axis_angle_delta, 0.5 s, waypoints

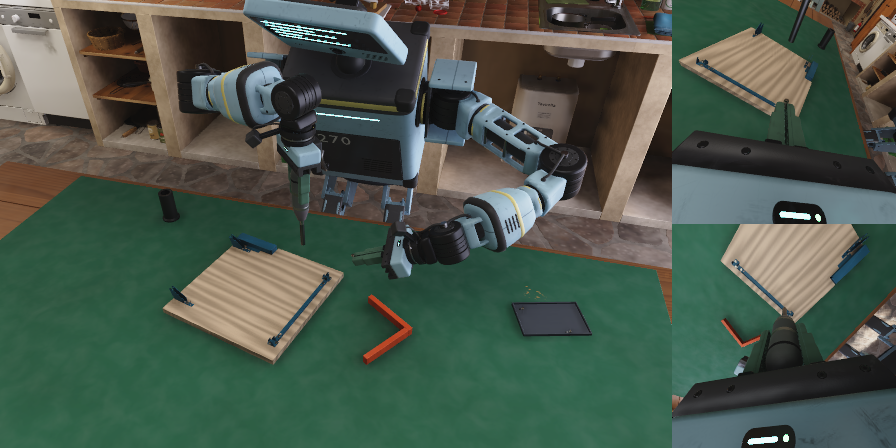R 519 -8 288, 2 -3 -100, -74 -68 0, 35. L 499 116 120, -1 -91 -42, -99 -6 14, 2. Base. Camera 1361 321 889, -76 -23 -60, -28 96 -1

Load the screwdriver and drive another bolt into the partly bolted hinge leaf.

right position: 0.0 0.0 0.1; gripper: 2.5
left position: 1.3 -9.4 0.1; rotation: -0.80 -0.56 -0.20 13.7; gripper: 0.0
base: 0.0 0.0 0.0
